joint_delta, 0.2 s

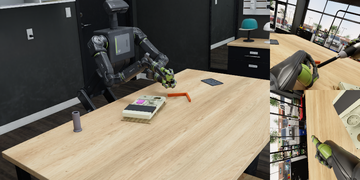R joints 40 15 -18 89 3 -53 151, 719 -197 218, 88 47 13, 43 -61 -67, 0, tips 66 95 80, 22 34 71, 5 29 65, -11 29 65, -28 40 72. L joints 52 5 -80 80 -25 -67 148, 608 -103 69, 67 -59 -46, -73 -64 -24, 0, tips 18 -39 106, 19 -52 108, 7 -44 68, -10 -42 60, -22 -40 54. Torso joints 338. Base. Camera 1712 -1724 731, -62 71 -32, 76 64 -6

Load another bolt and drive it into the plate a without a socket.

R502500500500502495499500t498500500i500503495m500504493r500503496l500500499 L500500501500501500499500t501497498i500502499m500500500r500500500l500500500
